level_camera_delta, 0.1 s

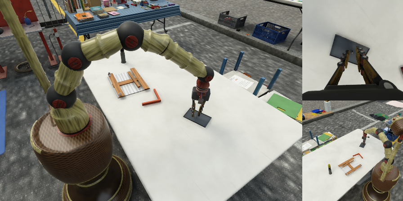R 268 764 723, 0 100 0, -98 0 20, 23. Base. Camera 814, 0 68 74, 100 1 0

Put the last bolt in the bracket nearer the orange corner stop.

R500505502500501500488 B500500500
